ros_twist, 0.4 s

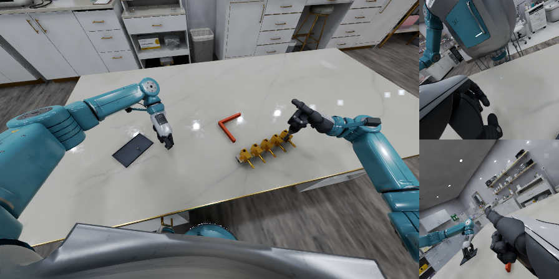R 475 -212 187, -49 86 -16, 85 51 12, 0, tips 65 96 79, 22 33 64, 5 30 63. L 453 221 43, -21 7 -97, 67 74 -9, 9, tips 18 -30 106, 18 -64 107, 7 -44 74. Base. Camera 163 7 533, 57 6 -82, 10 -100 0

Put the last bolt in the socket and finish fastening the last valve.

right_twist: {linear: {x: 0.056, y: -0.032, z: 0.024}, angular: {x: 0.16, y: 0.29, z: -0.02}}
right_gripper: {position: 0.000}
right_thumb: {thumb_x: 0.000, thumb_y: 0.000, thumb_z: 0.000}
right_index: {index_x: 0.000, index_y: 0.000, index_z: 0.000}
right_middle: {middle_x: 0.000, middle_y: 0.000, middle_z: 0.000}
left_twist: {linear: {x: -0.009, y: 0.091, z: -0.019}, angular: {x: -0.13, y: -0.14, z: -0.66}}
left_gripper: {position: 0.009}
left_thumb: {thumb_x: 0.000, thumb_y: 0.000, thumb_z: 0.000}
left_index: {index_x: 0.000, index_y: 0.000, index_z: 0.000}
left_middle: {middle_x: 0.000, middle_y: 0.000, middle_z: 0.000}
cmd_vel: {linear: {x: 0.000, y: 0.000}, angular: {z: 0.000}}
